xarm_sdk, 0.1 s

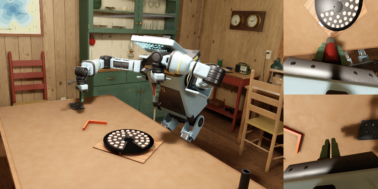R 534 -423 122, 0 0 -100, -11 -99 0, 6. L 426 201 315, 0 1 -100, -50 -87 0, 32. Base. Camera 1441 1138 719, -66 -69 -29, -73 68 6
right.set_servo_cartesian([533.8, -422.8, 121.9, -179.9, -0.1, -6.6])
right.set_gripper_position(50)
left.set_servo_cartesian([425.9, 200.7, 314.9, -179.8, 0.3, -30.0])
left.set_gripper_position(247)
base.move(0.0, 0.0, 0.0)

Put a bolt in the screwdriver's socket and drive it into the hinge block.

right.set_servo_cartesian([534.0, -421.3, 122.6, -180.0, 0.0, -6.5])
right.set_gripper_position(64)
left.set_servo_cartesian([426.1, 202.5, 315.6, -180.0, 0.2, -30.0])
left.set_gripper_position(0)
base.move(-0.1, -3.9, -0.4)
